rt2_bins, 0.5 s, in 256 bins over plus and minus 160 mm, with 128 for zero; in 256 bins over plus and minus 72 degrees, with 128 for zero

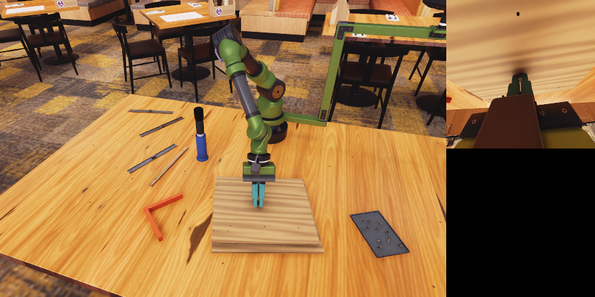R 446 58 45, 40 12 -91, -29 96 0, 8. Camera 1059 164 720, -75 -26 -60, -31 95 -2

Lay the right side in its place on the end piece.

0 128 128 122 131 129 129 255
